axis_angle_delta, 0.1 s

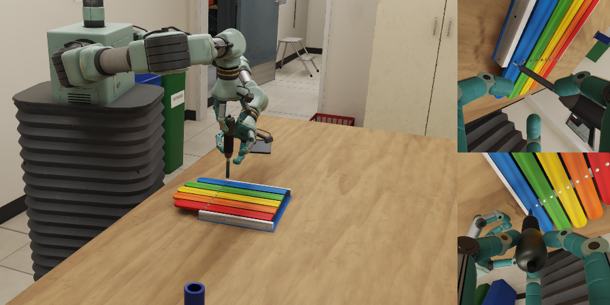R 454 -114 978, 0 14 -99, -96 -28 -4, 28, tips 0 -25 144, 18 10 144, -18 10 143. L 462 -39 856, -21 -78 -59, 76 -51 40, 50, tips 0 33 134, 29 -16 134, -28 -16 134. Base. Camera 624 -1564 1421, -11 94 -34, 99 12 2

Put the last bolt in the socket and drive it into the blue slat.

right position: 0.1 -0.2 0.0; rotation: -1.00 0.02 -0.03 0.4; gripper: 1.3; thumb: -0.1 1.6 -0.7; index: -1.3 -0.7 -0.7; middle: 1.7 -1.4 -1.1
left gripper: 5.0; thumb: 0.0 0.0 0.0; index: 0.0 0.0 0.0; middle: 0.0 0.0 0.0
base: 0.0 0.0 0.0
